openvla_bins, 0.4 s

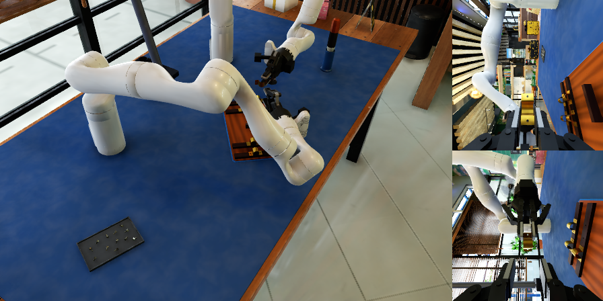R 133 -165 1185, -21 -67 71, 1 73 69, 33. L 136 -247 1270, -49 63 -60, 0 70 72, 17. Camera 1617, 0 -72 -70

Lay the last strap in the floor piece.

128 128 128 128 128 128 98 129 143 113 124 129 127 37
